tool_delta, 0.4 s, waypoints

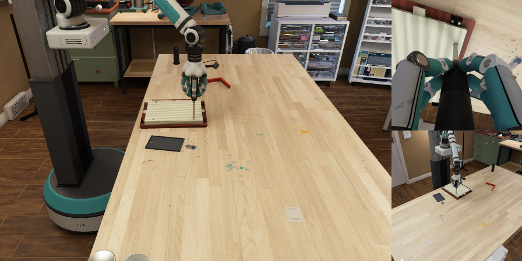R -8 586 1293, -2 100 -1, -59 -2 -80, 25, tips 0 -23 146, 19 -8 146, 12 15 146, -12 16 146, -21 -8 146. Base. Camera 1505, 0 52 86, 100 0 0

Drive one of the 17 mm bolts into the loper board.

R499501506500500500495t500503498i493504496m495495496r504495496l507503496 B500500500
